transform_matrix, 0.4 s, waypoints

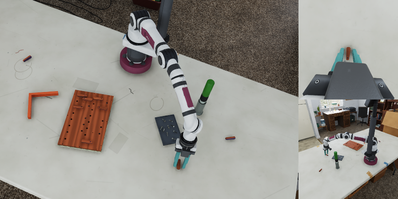R 470 404 22, 25 5 -97, 22 -98 0, 27. Camera 1062 356 1255, -56 -13 -82, -37 92 11
matrix: 0.944 0.216 0.251 0.470 0.210 -0.976 0.053 0.404 0.256 0.003 -0.967 0.022; gripper: 0.027

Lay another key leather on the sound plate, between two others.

matrix: 0.944 0.215 0.249 0.470 0.208 -0.977 0.053 0.403 0.255 0.002 -0.967 0.015
